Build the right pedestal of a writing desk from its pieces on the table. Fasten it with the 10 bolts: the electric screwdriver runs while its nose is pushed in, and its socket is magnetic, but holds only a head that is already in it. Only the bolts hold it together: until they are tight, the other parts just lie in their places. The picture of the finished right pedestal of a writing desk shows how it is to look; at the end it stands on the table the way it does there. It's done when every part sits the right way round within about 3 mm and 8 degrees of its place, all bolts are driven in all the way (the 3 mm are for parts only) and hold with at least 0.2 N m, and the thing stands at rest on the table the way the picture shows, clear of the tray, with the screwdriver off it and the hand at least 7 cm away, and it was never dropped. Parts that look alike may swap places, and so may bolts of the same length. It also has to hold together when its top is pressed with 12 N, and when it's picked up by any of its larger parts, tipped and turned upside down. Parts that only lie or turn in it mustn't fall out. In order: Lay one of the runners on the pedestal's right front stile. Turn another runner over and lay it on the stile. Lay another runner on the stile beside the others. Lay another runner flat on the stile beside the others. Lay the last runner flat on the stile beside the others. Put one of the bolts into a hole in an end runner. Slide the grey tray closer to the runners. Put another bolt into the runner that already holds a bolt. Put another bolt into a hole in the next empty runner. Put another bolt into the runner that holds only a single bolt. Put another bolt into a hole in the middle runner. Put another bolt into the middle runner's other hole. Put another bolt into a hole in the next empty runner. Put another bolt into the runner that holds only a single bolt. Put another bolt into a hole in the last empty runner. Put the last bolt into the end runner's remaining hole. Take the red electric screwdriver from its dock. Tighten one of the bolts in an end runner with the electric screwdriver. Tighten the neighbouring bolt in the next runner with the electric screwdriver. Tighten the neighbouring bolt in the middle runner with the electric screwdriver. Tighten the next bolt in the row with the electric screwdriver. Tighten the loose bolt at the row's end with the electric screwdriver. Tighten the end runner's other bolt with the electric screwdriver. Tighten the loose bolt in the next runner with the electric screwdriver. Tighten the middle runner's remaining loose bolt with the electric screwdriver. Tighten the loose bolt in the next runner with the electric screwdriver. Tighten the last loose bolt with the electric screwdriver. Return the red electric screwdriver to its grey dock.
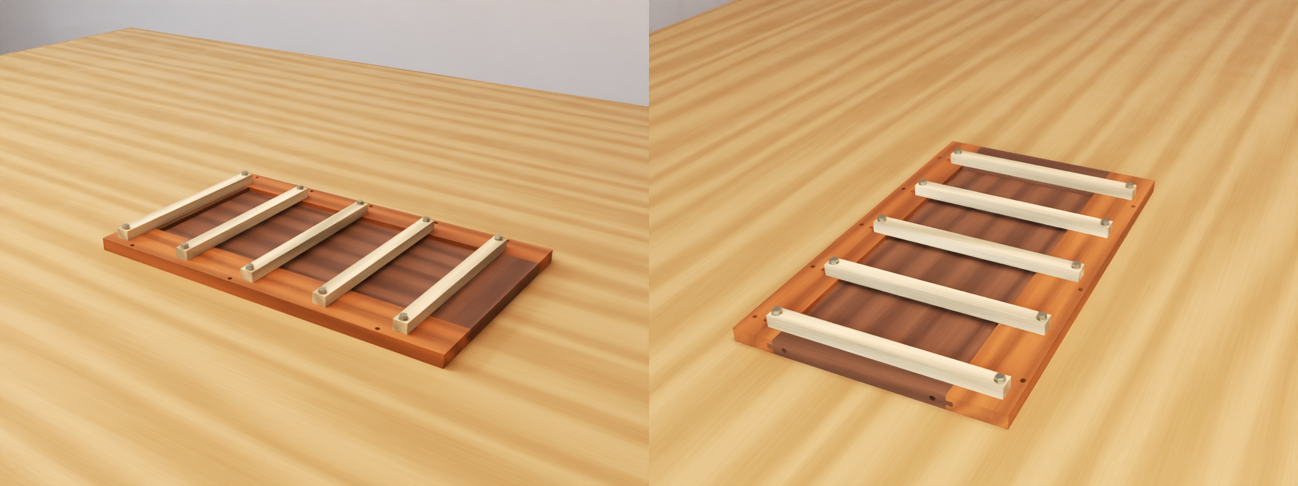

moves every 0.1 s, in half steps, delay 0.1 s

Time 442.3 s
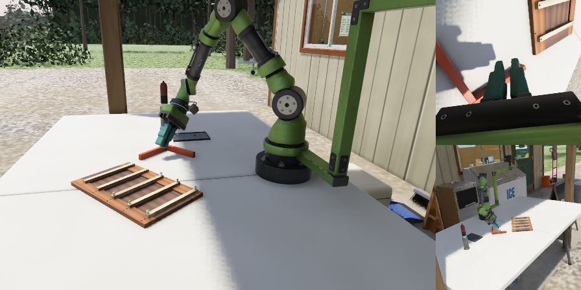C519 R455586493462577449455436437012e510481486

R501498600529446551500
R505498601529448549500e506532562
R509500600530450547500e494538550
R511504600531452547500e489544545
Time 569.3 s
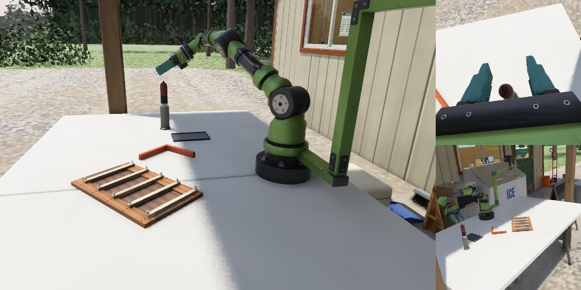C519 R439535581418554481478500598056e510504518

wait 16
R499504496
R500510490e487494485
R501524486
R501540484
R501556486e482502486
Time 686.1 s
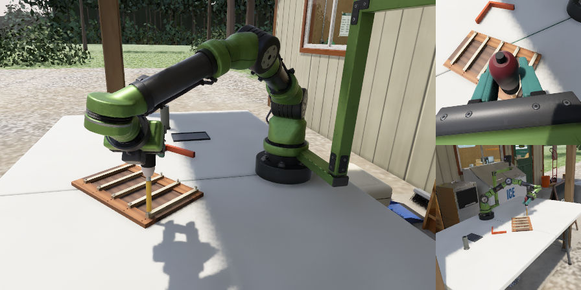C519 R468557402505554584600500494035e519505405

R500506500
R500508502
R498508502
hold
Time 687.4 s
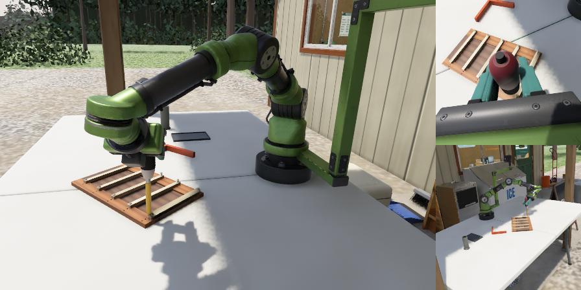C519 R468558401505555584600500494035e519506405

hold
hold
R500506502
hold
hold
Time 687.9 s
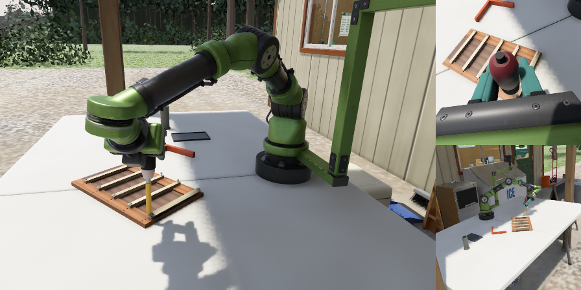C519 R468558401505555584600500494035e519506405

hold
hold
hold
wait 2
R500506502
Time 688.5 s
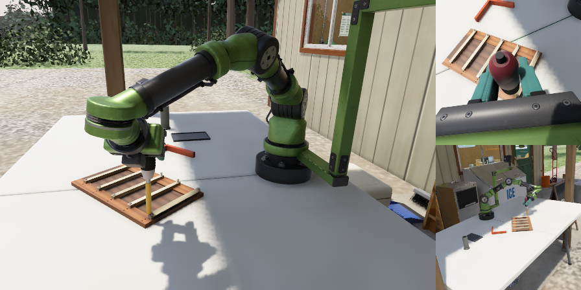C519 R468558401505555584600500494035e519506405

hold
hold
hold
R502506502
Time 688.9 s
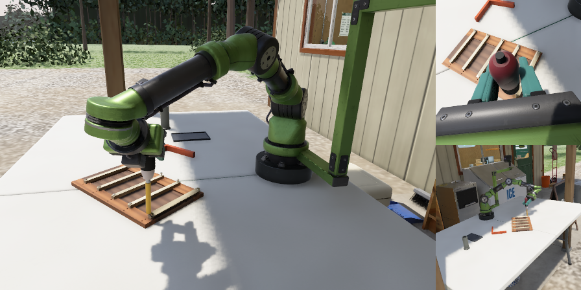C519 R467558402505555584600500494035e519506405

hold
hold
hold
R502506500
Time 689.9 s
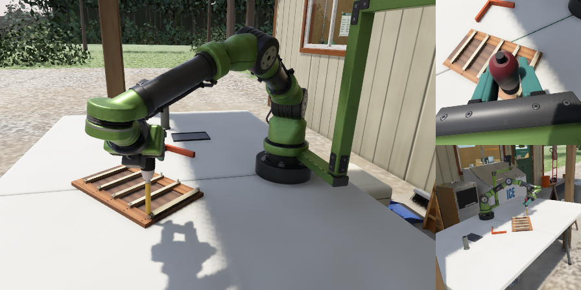C519 R468558402505554584600501494035e519506405

hold
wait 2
R502508500
hold
hold
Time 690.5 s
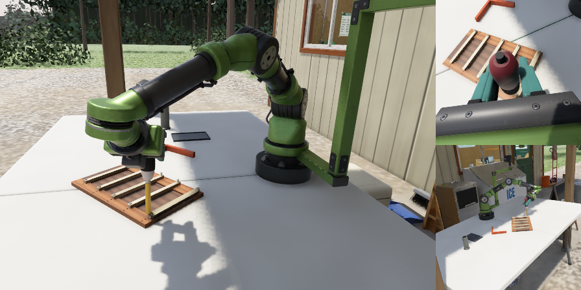C519 R467559402505554584600501494035e519506405

hold
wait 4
R502510500
hold
hold
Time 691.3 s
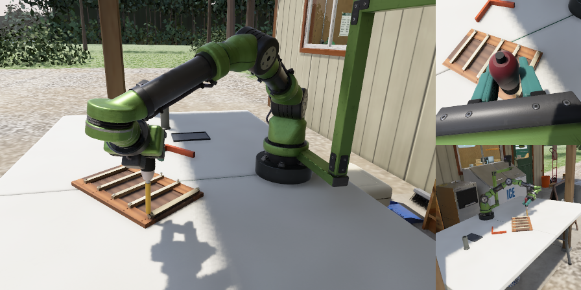C519 R467559402505554584600501494035e519506405

hold
hold
hold
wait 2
R502512500
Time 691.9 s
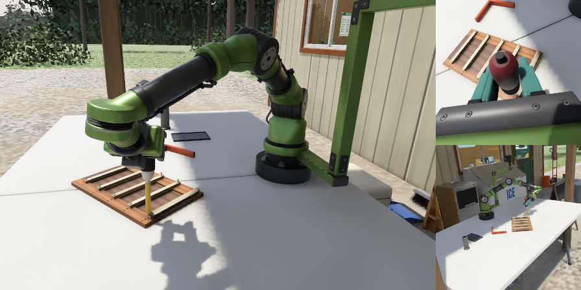C519 R467559402505554584600501494035e519506405

hold
hold
R500500500500500500500
hold
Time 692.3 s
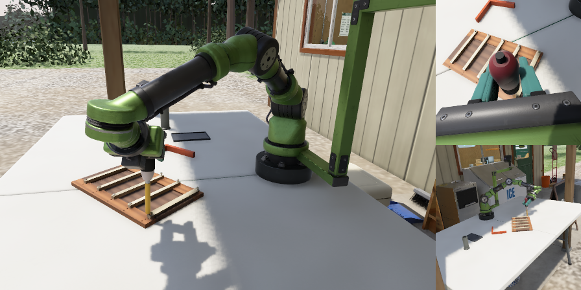C519 R467559402504554584600501494035e519506405

hold
hold
hold
hold
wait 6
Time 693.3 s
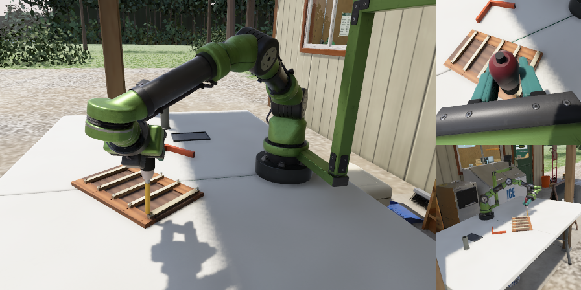C519 R467558402504554584600501494035e519506405

hold
R502506502
R502506502498500498500
R502506502
R502508500
R502508500
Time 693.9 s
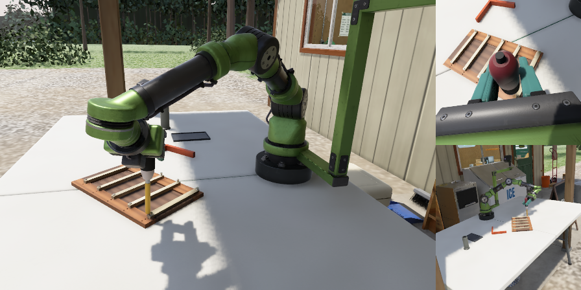C519 R467559402504554584600502494035e519506405

hold
hold
R502508500
hold
hold
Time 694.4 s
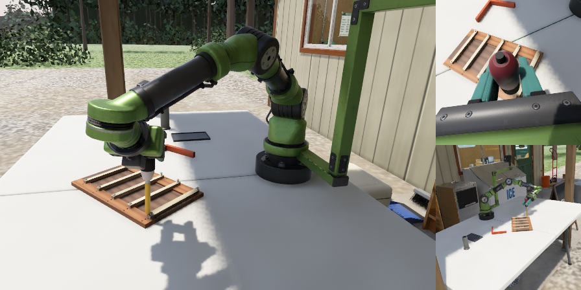C519 R467559402504554584600502494035e519506405

hold
R502508500
hold
hold
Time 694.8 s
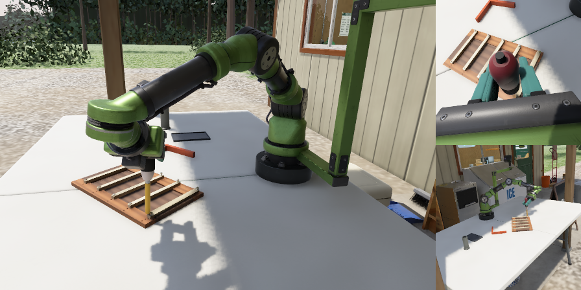C519 R467559402504554584600502494035e519506405

hold
hold
hold
hold
hold
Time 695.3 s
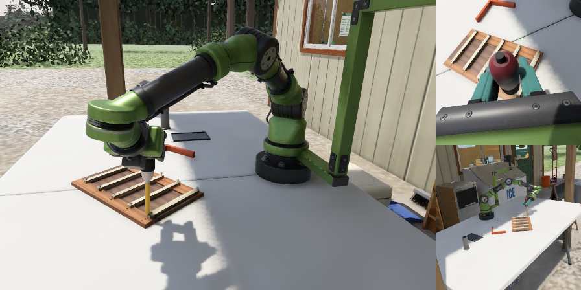C519 R467559402504554584600502494035e519506405

hold
hold
hold
hold
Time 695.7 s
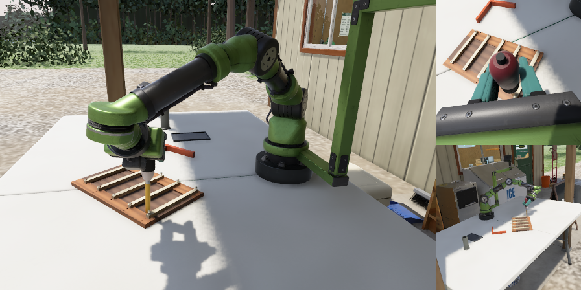C519 R467559402504553584600501494035e519506405

hold
R498504500
hold
hold
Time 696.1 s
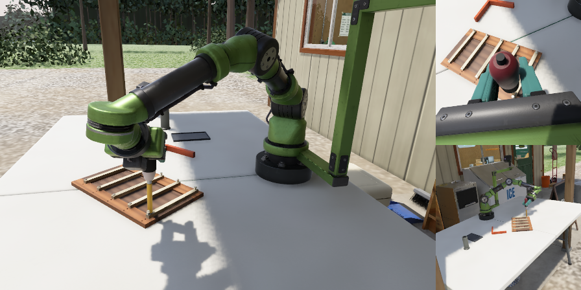C519 R468559402505554584600500494035e519506405

hold
hold
hold
R500500502
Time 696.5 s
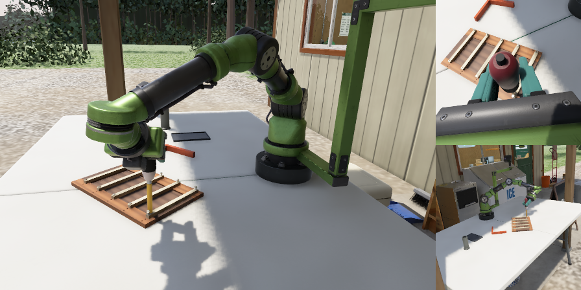C519 R468559402505554584600500494035e519506405

R500498502
hold
hold
R498506502
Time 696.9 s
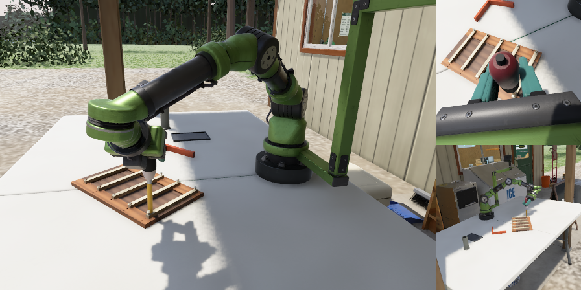C519 R468559402505554584600500494035e519506405

R498510502
R498510502
hold
hold
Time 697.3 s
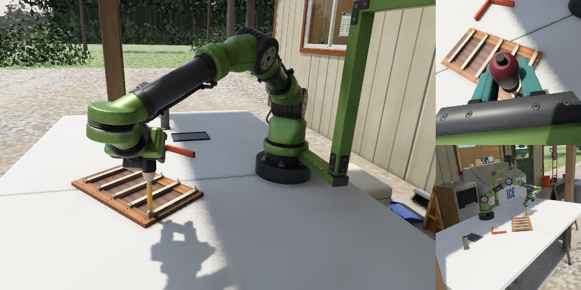C519 R468560402505554584600500494035e519506405

hold
hold
hold
hold
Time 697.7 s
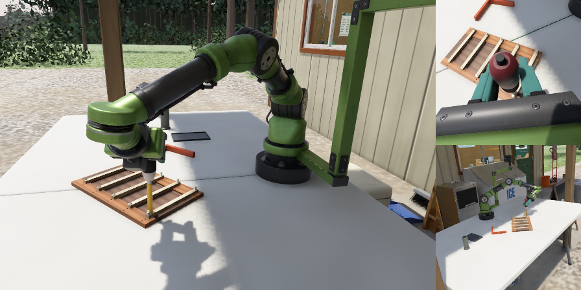C519 R468560402505554584600500494035e519506405

hold
Re505506493
hold
hold
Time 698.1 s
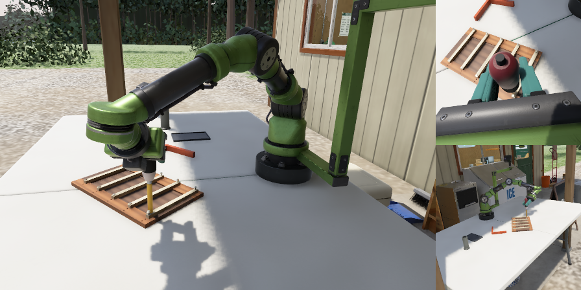C519 R468560402505554584600500494035e519507405

hold
hold
hold
hold
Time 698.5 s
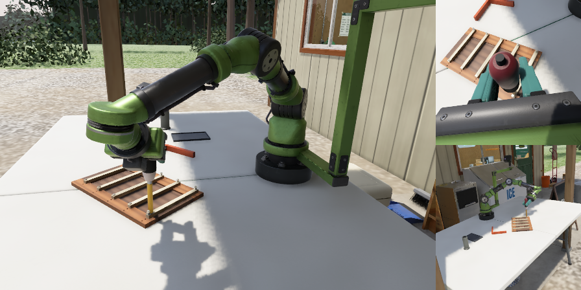C519 R468560402505554584600500494035e520507404

hold
R497500504
R497496504
R498496502
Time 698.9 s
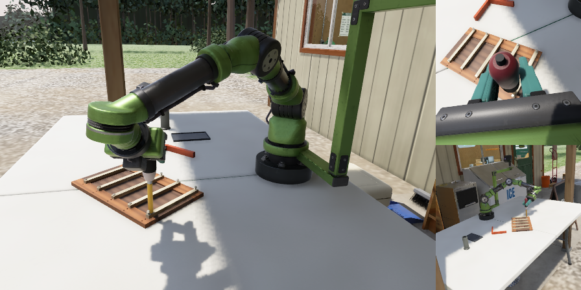C519 R468560402505554584600500494035e520507404

hold
R500506502
R500512502
R498512502
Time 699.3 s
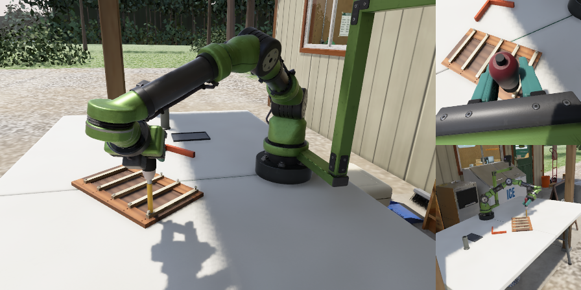C519 R468559402505554584600500494035e520507404

hold
hold
R499506504
hold
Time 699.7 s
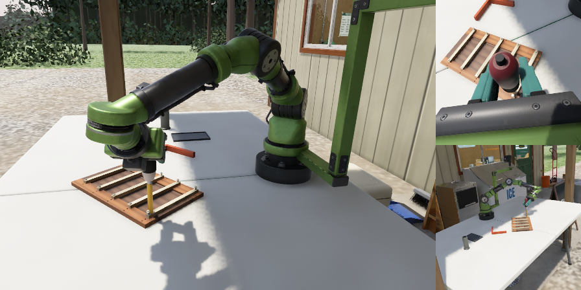C519 R468560401505554584600500494035e520507404

hold
hold
hold
hold
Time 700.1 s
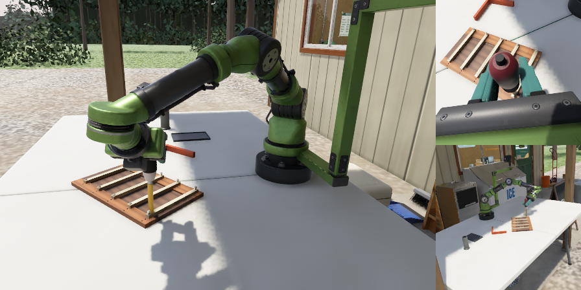C519 R468560401505555584600500494035e520507404

hold
hold
hold
hold
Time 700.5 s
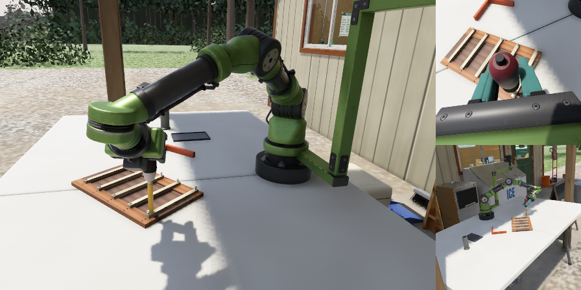C519 R468560401505555584600500494035e520507404

hold
hold
hold
hold
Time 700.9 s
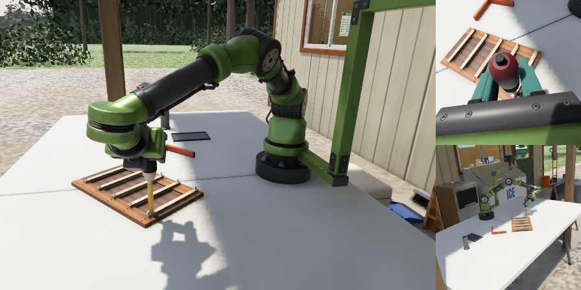C519 R468560401505555584600500494035e520507404

hold
hold
hold
hold
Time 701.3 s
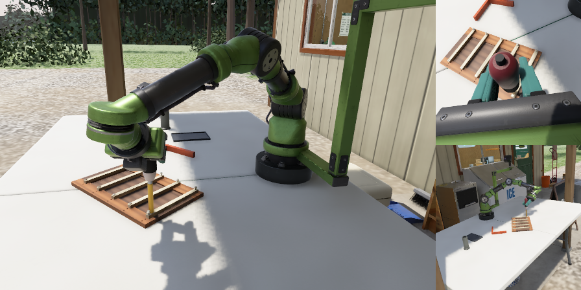C519 R468560402505555584600500494035e520507404

hold
R497500504
R497494504
R498494502
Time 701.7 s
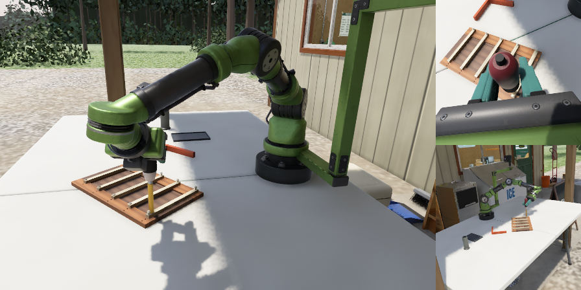C519 R468560402505555584600500494035e520507404

hold
R498506502
R498514502
hold
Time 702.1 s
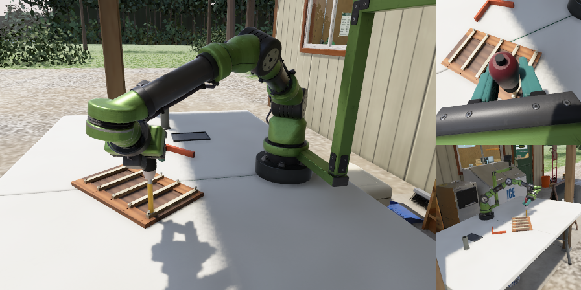C519 R468559402505554584600500494035e520506405

hold
hold
hold
hold
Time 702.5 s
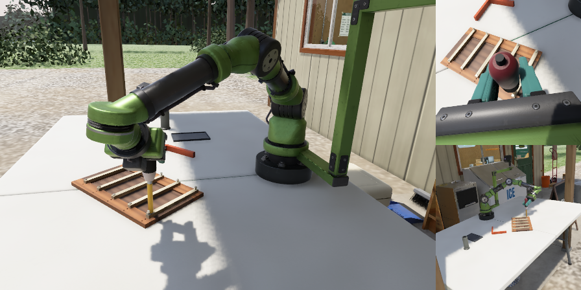C519 R468560401505555584600500494035e520507404

hold
hold
hold
hold
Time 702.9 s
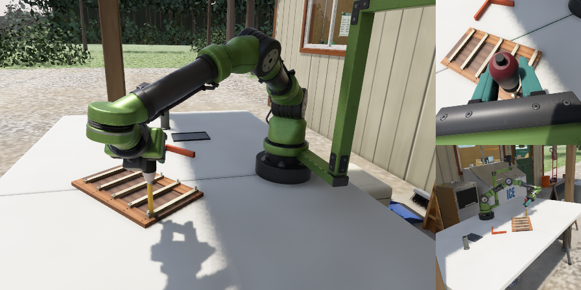C519 R468560401505555584600500494035e520507404

hold
hold
hold
hold
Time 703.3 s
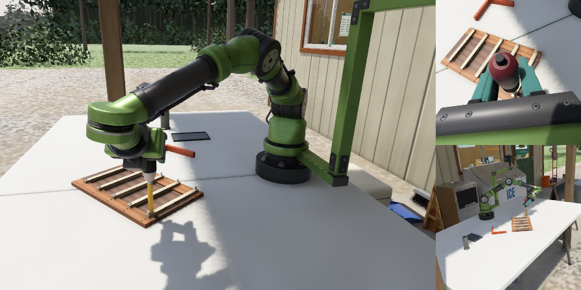C519 R468560401505554584600500494035e520507404

hold
hold
hold
hold
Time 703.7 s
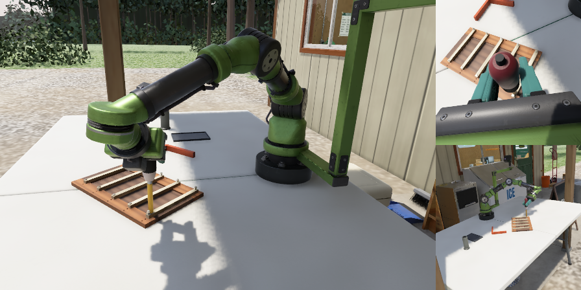C519 R468560401505555584600500494035e520507404

hold
hold
hold
hold
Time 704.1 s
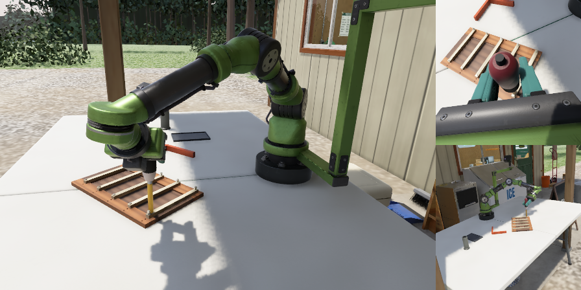C519 R468560401505555584600500494035e520507404

hold
hold
hold
hold
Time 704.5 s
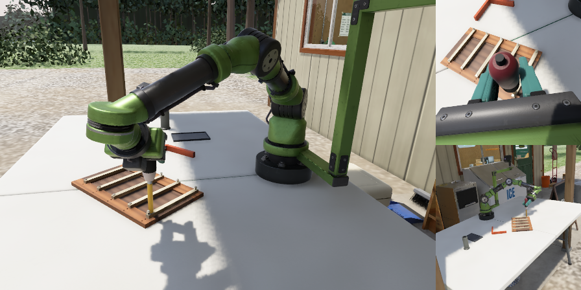C519 R468560401505554584600500494035e520507404

hold
hold
hold
R497502504
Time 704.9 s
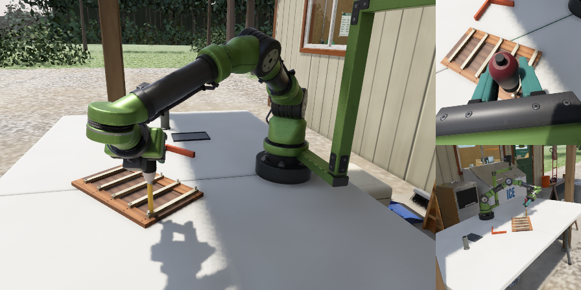C519 R468560401505554584600500494035e520507404

R497494504
R500492502
hold
R498504502
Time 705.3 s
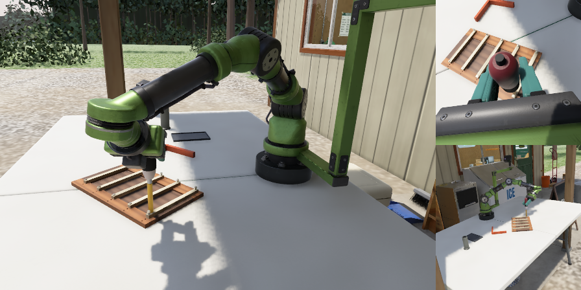C519 R468559402505554584600500494035e520506405

R498510502
R500512502
R500510502
hold
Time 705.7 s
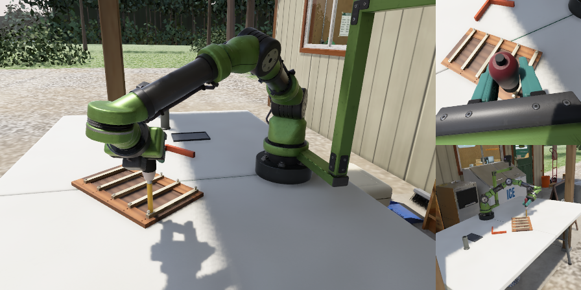C519 R468560402505554584600500494035e520507405

hold
hold
hold
hold
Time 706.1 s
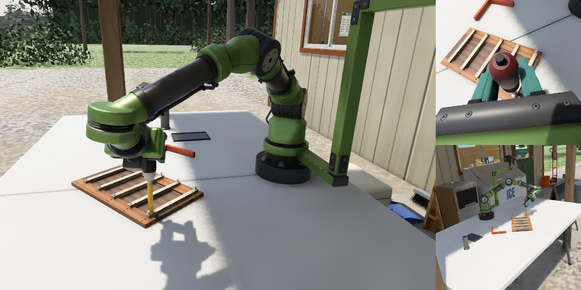C519 R468560402505554584600500494035e520507405

hold
hold
hold
hold
